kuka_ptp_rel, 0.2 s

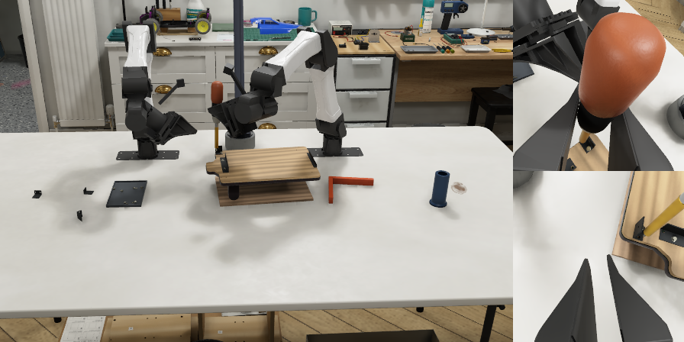R joints 3 -18 133 70 44 55, 198 -145 143, -10 72 -69, 83 44 34, 16. L joints 41 20 88 65 28 95, 235 -77 224, -53 -71 -46, -78 62 -5, 29. Camera 1876 -40 835, -90 5 -44, 5 100 0

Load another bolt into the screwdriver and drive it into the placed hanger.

R: PTP_REL {A1 -0.15, A2 -1.66, A3 1.51, A4 -0.82, A5 -0.68, A6 -3.95}
L: PTP_REL {A1 0.00, A2 0.51, A3 0.00, A4 0.00, A5 0.08, A6 0.00}
L: GRIP(19.5)
